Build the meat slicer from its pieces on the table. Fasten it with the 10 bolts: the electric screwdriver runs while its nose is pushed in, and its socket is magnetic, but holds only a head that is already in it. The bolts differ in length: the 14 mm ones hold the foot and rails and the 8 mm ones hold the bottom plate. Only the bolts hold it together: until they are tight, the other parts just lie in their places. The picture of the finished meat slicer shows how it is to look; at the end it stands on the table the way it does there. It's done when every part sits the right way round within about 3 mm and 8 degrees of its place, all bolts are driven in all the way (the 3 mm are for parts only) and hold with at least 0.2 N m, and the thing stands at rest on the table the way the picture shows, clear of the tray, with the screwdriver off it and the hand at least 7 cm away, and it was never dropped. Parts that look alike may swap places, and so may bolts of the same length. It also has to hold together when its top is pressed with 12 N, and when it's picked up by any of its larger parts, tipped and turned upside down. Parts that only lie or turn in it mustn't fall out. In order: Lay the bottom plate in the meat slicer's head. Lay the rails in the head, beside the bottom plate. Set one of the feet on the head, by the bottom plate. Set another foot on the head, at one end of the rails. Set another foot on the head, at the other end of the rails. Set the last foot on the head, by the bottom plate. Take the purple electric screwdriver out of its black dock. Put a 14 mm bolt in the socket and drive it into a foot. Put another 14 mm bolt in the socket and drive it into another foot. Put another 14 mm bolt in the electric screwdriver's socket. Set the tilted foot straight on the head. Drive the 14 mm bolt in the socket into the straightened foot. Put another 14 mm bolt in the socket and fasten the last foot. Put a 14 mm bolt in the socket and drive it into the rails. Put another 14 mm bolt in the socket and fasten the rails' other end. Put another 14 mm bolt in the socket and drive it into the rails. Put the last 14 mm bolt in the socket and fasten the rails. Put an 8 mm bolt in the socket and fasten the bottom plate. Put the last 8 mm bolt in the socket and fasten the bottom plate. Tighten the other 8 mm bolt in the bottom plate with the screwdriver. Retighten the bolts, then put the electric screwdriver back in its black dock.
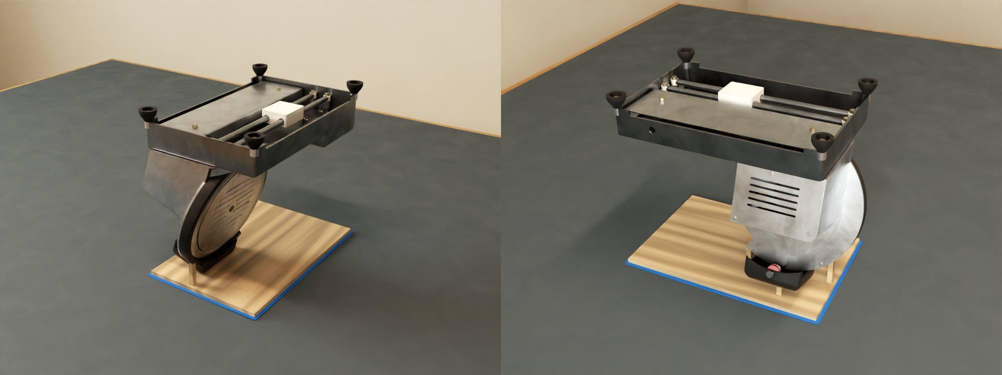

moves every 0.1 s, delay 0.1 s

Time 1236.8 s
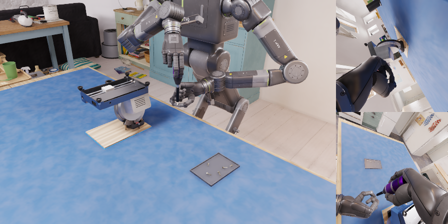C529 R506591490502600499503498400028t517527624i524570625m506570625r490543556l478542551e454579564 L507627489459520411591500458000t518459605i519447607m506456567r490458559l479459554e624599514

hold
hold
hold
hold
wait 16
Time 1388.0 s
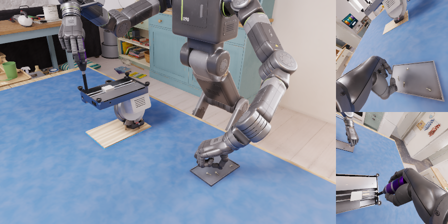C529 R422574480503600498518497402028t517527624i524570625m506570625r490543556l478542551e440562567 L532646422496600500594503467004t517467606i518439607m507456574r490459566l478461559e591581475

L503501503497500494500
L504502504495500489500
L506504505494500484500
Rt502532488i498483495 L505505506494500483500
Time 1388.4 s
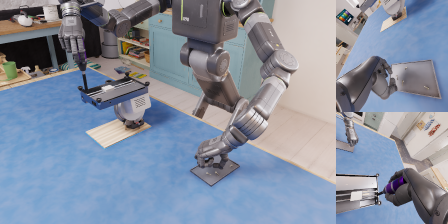C529 R422574480503600498518497402028t517527624i524570625m506570625r490543556l478542551e440562567 L533647422505600497594495467004t517467606i518439607m507456574r490459566l478461559e593580475

L505505506494500484500
L503506504496500489500
L502508503498500494500
L500509502
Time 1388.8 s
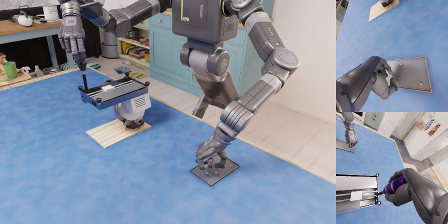C529 R422574480503600498518497402028t517527625i524570625m506570625r490543556l478542551e440562567 L536650424525596490591473468004t517467606i518439607m507456574r490459566l478461559e592579474

L498507500
L495504498
L493501496
Rt503532488 L493500494
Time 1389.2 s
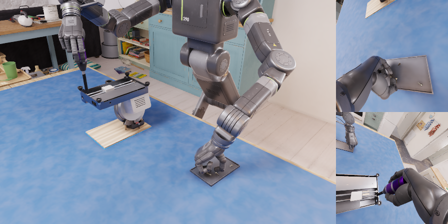C529 R422574480503600498518497402028t517527625i524570625m506570625r490543556l478542551e440562567 L535653423527596490590471468004t517467606i518439607m507456574r490459566l478461559e589580474

L495500492
L499499491
L501498491
L503497491
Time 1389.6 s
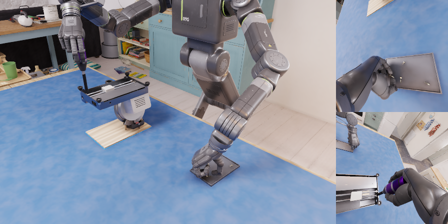C529 R422574480503600498518497402028t517527625i524570625m506570625r490543556l478542551e440562567 L533654420527596490590471468004t517467606i518439607m507456574r490459566l478461559e584580473

L503497493
L503494496
L502490499499498501500
L501487500500493506500
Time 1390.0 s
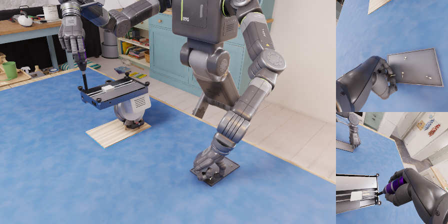C529 R422574480503600498518497402028t517527625i524570625m506570625r490543556l478542551e440563567 L534653416527596490590471468004t517467606i518439607m507456574r490459566l478461559e581579472

L501487501501486511500
L500488501502481516500
L499489502503479518500
L500491502503480517500
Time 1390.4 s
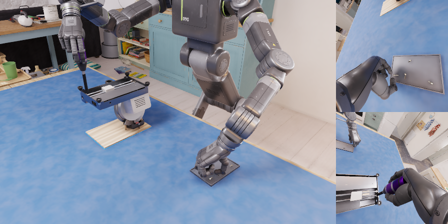C529 R422574480503600498518497402028t517527625i524570625m506570625r490543556l478542551e440563567 L534649416515599494597484483004t517467606i518439607m507456574r490459566l478461559e590580474

L500492501502484514500
L500494501501490508500
hold
L499498502500499501500
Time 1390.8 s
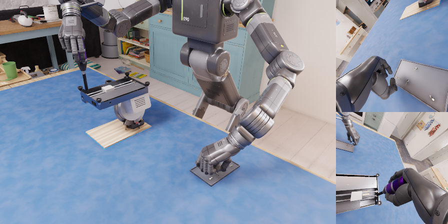C529 R422574480503600498518497402028t517527625i524570625m506570625r490543556l478542551e440562567 L533647417497600499600503505004t517467606i518439607m507456574r490459566l478461559e599582478

hold
hold
hold
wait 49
Rt504532488
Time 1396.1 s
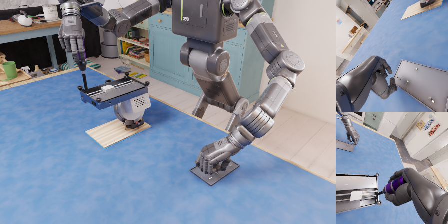C529 R422574480503600498518497402028t517527625i524570625m506570625r490543556l478542551e440562567 L533647417497600499600504506004t517467606i518439607m507456574r490459566l478461559e599582478

hold
Rt503532488
hold
hold
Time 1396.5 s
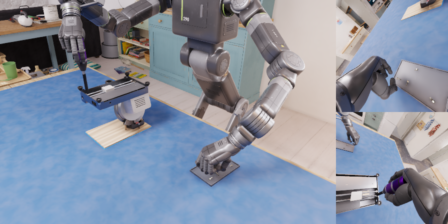C529 R422574480503600498518497402028t518526625i524570625m506569625r490543556l478542551e440562567 L533647417497600499600504506004t517467606i518439607m507456574r490459566l478461559e599582478

hold
hold
hold
hold
hold
Rt501532488
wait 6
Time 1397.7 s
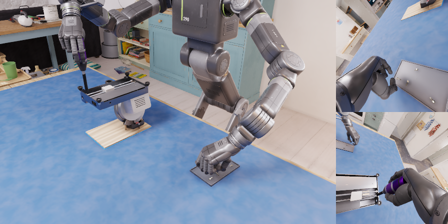C529 R422574480503600498518497402028t517526625i524570625m506569625r490543556l478542551e440562567 L533647417497600499600504506004t517467606i518439607m507456574r490459566l478461559e599582478

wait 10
Ri497483494
hold
L500499501500500497500
Ri498483495 L500501501500500493500
L499503501501500487500
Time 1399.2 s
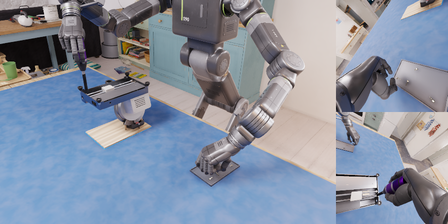C529 R422574480503600498518497402028t517526625i523570625m506569625r490543556l478542551e440562567 L533647417499600499600501506004t517467606i518439607m507456574r490459566l478461559e599582478

L499504500501500483500
L498504500501500482500
L499505500500500483500
L499507501500500488500
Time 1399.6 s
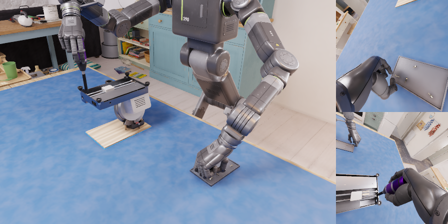C529 R422574480503600498518497402028t517526625i523570625m506569625r490543556l478542551e440562567 L533649416521598500598479506004t517467606i518439607m507456574r490459566l478461559e592580474

L500508501500500493500
L502507501
L504505501
L507504502
